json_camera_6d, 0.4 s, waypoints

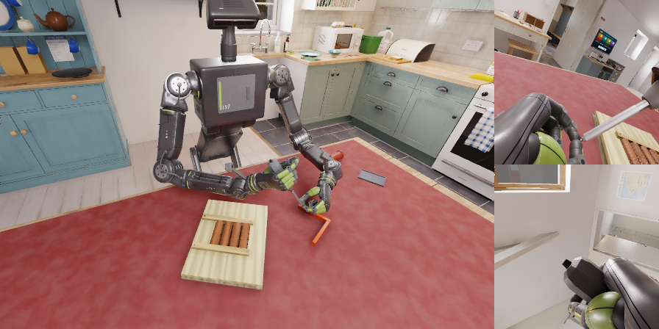R 142 -16 706, 75 -66 -5, 26 37 -89, 0, tips 15 51 122, 16 61 124, 6 43 78, -10 38 74, -22 36 71. L 187 151 805, -88 47 -3, -26 -45 85, 0, tips 18 -42 106, 19 -52 107, 6 -45 62, -10 -43 56, -22 -41 51. Base. Camera 681, 3 -81 -58
{"right": {"position": [0.142, -0.016, 0.706], "rotation": [-0.605, -0.658, -0.449, 0.259, 0.371, -0.892], "gripper": 0.000, "thumb": [0.015, 0.051, 0.122], "index": [0.016, 0.061, 0.124], "middle": [0.006, 0.043, 0.078], "ring": [-0.010, 0.038, 0.074], "little": [-0.022, 0.036, 0.071]}, "left": {"position": [0.187, 0.151, 0.805], "rotation": [-0.386, -0.760, -0.523, -0.264, -0.452, 0.852], "gripper": 0.000, "thumb": [0.018, -0.042, 0.106], "index": [0.019, -0.052, 0.107], "middle": [0.006, -0.045, 0.062], "ring": [-0.010, -0.043, 0.056], "little": [-0.022, -0.041, 0.051]}, "base": [0.000, 0.000, 0.000]}

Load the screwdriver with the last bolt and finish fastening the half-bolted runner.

{"right": {"position": [0.142, -0.016, 0.706], "rotation": [-0.601, -0.662, -0.449, 0.259, 0.370, -0.892], "gripper": 0.000, "thumb": [0.016, 0.064, 0.117], "index": [0.018, 0.049, 0.120], "middle": [0.006, 0.042, 0.073], "ring": [-0.010, 0.040, 0.066], "little": [-0.021, 0.039, 0.060]}, "left": {"position": [0.185, 0.150, 0.806], "rotation": [-0.386, -0.760, -0.522, -0.264, -0.451, 0.852], "gripper": 0.000, "thumb": [0.020, -0.055, 0.097], "index": [0.022, -0.039, 0.098], "middle": [0.006, -0.045, 0.062], "ring": [-0.011, -0.043, 0.056], "little": [-0.021, -0.041, 0.052]}, "base": [0.000, 0.000, 0.000]}
